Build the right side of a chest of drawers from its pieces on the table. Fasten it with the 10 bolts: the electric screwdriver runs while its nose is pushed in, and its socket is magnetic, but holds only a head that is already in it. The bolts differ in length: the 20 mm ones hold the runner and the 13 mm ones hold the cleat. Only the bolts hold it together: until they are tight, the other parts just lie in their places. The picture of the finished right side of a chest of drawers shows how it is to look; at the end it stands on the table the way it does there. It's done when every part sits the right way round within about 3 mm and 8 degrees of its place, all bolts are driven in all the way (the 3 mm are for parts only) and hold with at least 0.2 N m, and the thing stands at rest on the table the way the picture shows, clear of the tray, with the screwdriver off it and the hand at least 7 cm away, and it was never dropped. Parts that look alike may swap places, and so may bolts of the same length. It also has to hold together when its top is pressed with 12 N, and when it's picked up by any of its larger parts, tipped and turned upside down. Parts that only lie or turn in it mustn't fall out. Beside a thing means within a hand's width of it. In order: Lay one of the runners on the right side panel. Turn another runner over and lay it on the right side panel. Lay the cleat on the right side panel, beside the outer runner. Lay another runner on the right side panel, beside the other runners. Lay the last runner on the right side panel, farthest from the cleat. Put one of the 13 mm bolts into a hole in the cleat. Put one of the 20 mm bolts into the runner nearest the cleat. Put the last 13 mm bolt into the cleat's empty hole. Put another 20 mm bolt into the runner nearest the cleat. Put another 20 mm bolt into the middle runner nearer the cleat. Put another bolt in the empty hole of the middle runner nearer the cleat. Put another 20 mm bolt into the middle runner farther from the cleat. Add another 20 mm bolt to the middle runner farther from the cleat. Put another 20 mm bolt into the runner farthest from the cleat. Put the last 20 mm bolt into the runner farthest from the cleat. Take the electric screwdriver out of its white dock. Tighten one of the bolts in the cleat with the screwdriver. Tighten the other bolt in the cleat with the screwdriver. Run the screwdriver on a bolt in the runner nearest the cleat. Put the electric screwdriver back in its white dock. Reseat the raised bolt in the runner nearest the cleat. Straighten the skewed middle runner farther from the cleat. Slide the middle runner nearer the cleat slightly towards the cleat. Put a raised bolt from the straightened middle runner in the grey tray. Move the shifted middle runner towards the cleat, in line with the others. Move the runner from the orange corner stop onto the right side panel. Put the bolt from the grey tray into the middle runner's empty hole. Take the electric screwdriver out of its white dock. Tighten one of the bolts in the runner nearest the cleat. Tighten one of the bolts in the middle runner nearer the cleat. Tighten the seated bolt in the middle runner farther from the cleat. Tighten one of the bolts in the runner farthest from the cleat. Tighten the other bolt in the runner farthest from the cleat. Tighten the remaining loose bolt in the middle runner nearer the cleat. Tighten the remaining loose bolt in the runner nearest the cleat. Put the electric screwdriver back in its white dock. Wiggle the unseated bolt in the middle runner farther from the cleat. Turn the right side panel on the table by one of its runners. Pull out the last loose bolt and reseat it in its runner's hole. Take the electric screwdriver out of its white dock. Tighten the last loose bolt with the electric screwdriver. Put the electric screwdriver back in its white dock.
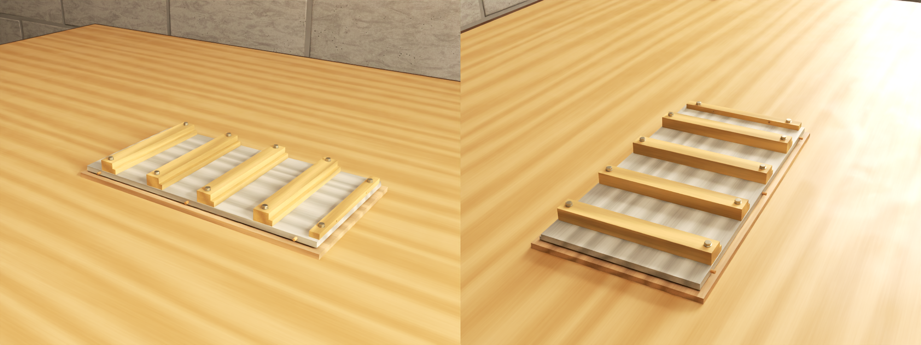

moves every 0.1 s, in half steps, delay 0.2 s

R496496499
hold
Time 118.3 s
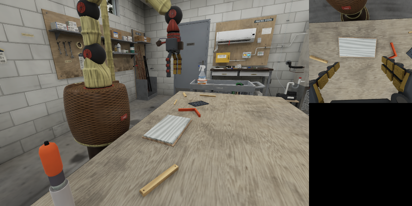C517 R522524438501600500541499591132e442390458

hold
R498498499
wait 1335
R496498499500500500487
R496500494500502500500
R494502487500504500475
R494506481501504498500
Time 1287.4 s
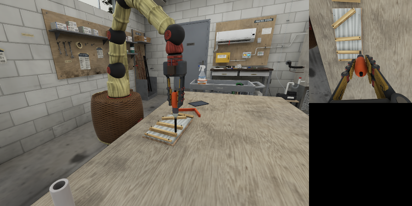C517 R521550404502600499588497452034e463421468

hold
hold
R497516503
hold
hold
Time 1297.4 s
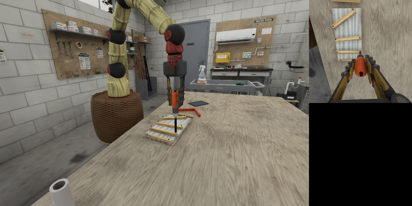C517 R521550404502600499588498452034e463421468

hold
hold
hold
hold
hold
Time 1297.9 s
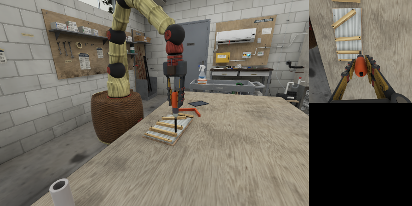C517 R521550404502600499588498452034e463421468

hold
hold
hold
hold
hold
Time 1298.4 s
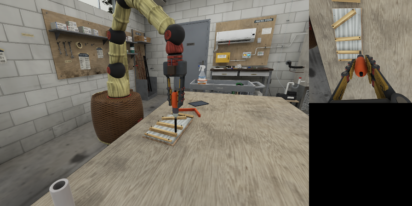C517 R521550404502600499588498452034e463421468

hold
hold
hold
hold
hold
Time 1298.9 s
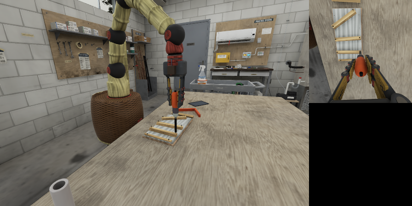C517 R521550404502600499588498452034e463421468

hold
hold
hold
hold
hold
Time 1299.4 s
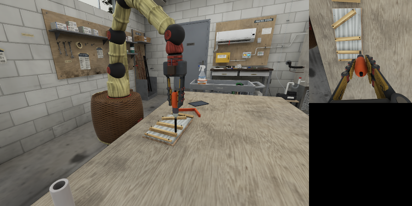C517 R521550404502600499588498452034e463421468

hold
hold
hold
hold
hold
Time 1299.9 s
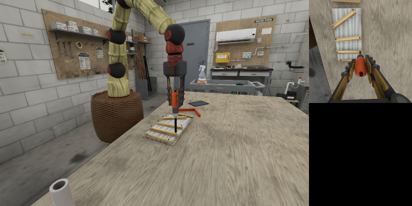C517 R521550404502600499588498452034e463421468

hold
hold
hold
hold
hold
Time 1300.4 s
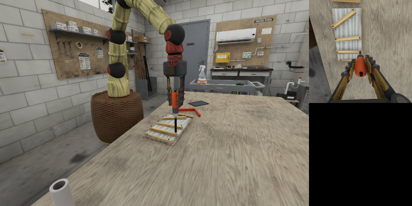C517 R521550404502600499588497452034e463421468

hold
hold
hold
hold
hold
